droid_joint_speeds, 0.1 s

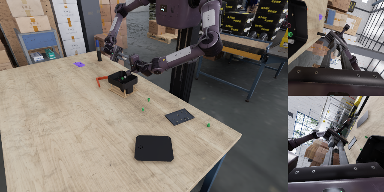R joints 38 62 -83 89 -7 62 98, 401 -122 1000, 0 100 0, 50 0 -87, 15. L joints 43 37 -92 89 2 38 -37, 400 -88 1000, 0 -100 0, 18 0 98, 27. Torso joints 863. Base. Camera 958 787 1394, -52 -65 -55, -78 63 1

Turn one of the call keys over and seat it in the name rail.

[0.29, 0.11, -0.15, 0.10, -0.36, -0.30, 0.01, 1.00, 0.17, 0.26, -0.09, 0.16, -0.20, -0.13, -0.04, 0.71, 0.000, 0.000, 0.000, 0.00]
